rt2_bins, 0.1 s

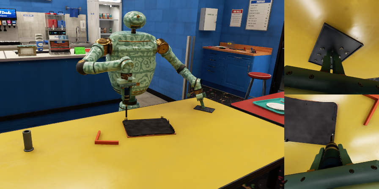R 477 -187 203, 2 1 -100, 18 -98 -1, 36. L 351 504 18, 23 30 -93, -79 61 0, 7. Base. Camera 1794 -624 661, -88 36 -30, 37 93 3

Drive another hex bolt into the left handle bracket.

0 128 128 128 128 128 128 254 128 128 128 128 128 128 235 128 128 128
